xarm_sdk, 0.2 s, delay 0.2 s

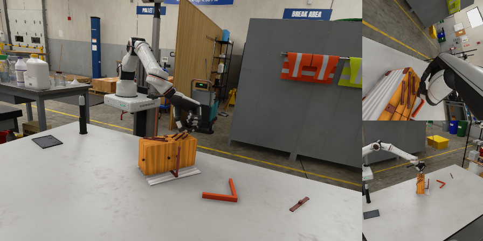R 351 752 170, 20 43 -88, -91 42 0, 0, tips 24 55 155, 26 77 157, 9 62 101, -14 57 90, -30 56 81. Base. Camera 1133 1188 503, -81 -51 -30, -55 83 10
arm.set_servo_cartesian([351.0, 751.6, 170.3, 180.0, 28.5, -115.0])
arm.set_gripper_position(0)
arm.move_thumb(24.2, 55.2, 154.5)
arm.move_index(26.2, 76.5, 157.0)
arm.move_middle(9.0, 62.0, 101.1)
arm.move_ring(-14.0, 57.2, 89.5)
arm.move_little(-29.6, 56.4, 80.6)
base.move(0.0, 0.0, 0.0)

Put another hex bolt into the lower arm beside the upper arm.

arm.set_servo_cartesian([347.1, 746.2, 167.7, 179.9, 28.5, -115.0])
arm.move_thumb(24.4, 56.3, 154.0)
arm.move_index(26.1, 75.5, 156.4)
arm.move_middle(9.2, 61.9, 101.6)
arm.move_ring(-14.0, 57.3, 89.5)
arm.move_little(-29.4, 56.4, 80.4)
base.move(0.0, -0.1, 0.0)
